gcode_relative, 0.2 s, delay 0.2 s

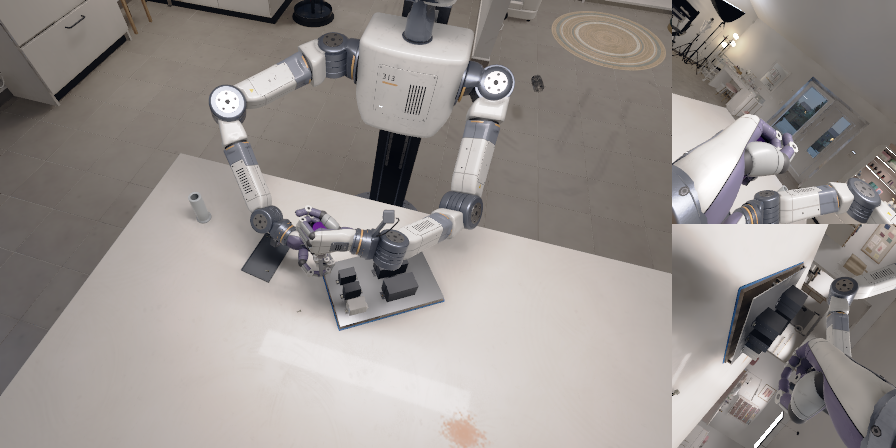R 625 -73 875, 81 57 -13, -58 81 -9, 0, tips 18 40 106, 19 53 107, 6 44 67, -10 41 59, -21 40 54. L 589 -138 1094, -49 -87 2, -86 47 -19, 0, tips 36 -65 102, 20 -36 71, 6 -34 71, -9 -29 69, -21 -28 68. Base. Camera 1045 81 1784, -54 -16 -83, -30 95 2

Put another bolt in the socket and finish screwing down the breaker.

T1 G91 G1 X0.2 Y0.4 Z1.2
